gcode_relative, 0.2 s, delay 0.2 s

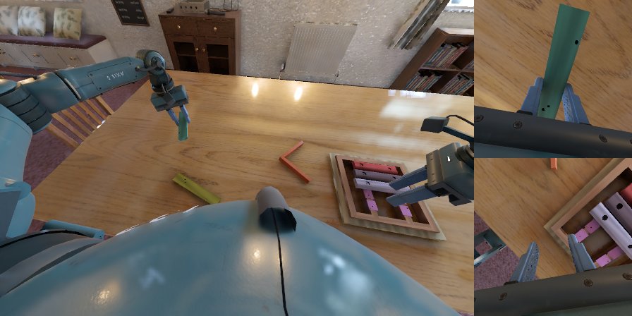R 316 -312 158, -1 27 -96, 85 -50 -15, 46. L 541 306 86, 1 -17 -99, -39 91 -16, 31. Base. Camera 102 13 487, 59 11 -80, 18 -98 0

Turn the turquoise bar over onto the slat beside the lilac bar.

T1 G91 G1 X7.4 Y25.4 Z12.2 A5.9 B7.0 C-11.8 S45.8
T2 G91 G1 X-15.1 Y-34.5 Z13.5 A-8.2 B-6.2 C-11.5 S0.0
